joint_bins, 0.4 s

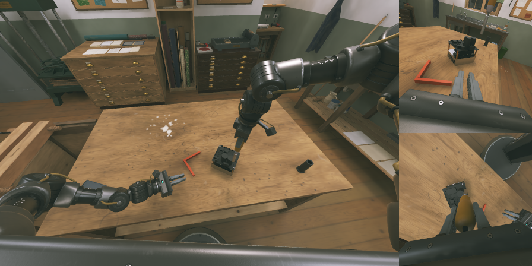R joints 111 22 -115 111 -67 12 116, 490 -162 345, 1 1 -100, -88 48 0, 34. L joints 41 45 -110 103 30 4 -137, 411 99 134, 45 -85 -26, -88 -47 -1, 11. Torso joints 870. Base. Camera 128 2 804, 66 2 -75, 3 -100 0

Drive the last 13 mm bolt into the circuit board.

108 134 120 122 135 108 152 0 128 128 128 128 128 128 127 25 129 128 128 128
